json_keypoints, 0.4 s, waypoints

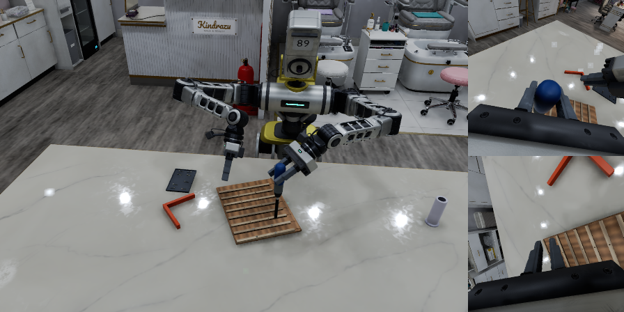R 527 -228 181, 56 -12 -82, -83 -18 -53, 14. L 600 -56 259, 42 -74 -53, -87 -49 0, 34. Base. Camera 1492 -57 940, -82 -12 -57, -15 99 0
{"right": {"points": [460.2, -213.2, 279.1, 541.3, -224.8, 189.7, 512.9, -231.0, 171.4]}, "left": {"points": [550.5, 32.9, 322.5, 576.7, -69.4, 259.4, 624.0, -42.8, 259.3]}, "base": [0.0, 0.0, 0.000]}

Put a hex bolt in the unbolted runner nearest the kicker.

{"right": {"points": [448.0, -240.0, 290.4, 521.4, -274.8, 200.4, 495.0, -263.9, 181.3]}, "left": {"points": [550.0, 33.0, 322.9, 591.3, -61.0, 259.8, 608.9, -51.0, 259.8]}, "base": [-0.1, 0.0, 0.000]}
